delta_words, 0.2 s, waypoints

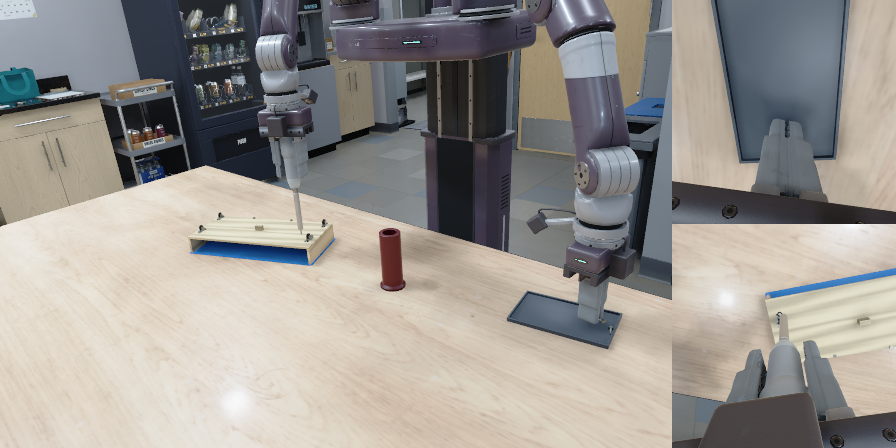R -118 286 980, -1 100 -1, -93 0 38, 36. L 343 460 659, 0 100 1, 78 -1 63, 2. Base. Camera 487, -4 39 92, 99 10 0

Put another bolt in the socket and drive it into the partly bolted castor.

R up 1 tipaway 0 close 36 L left 4 down 4 ccw 7 open 2 B500500500
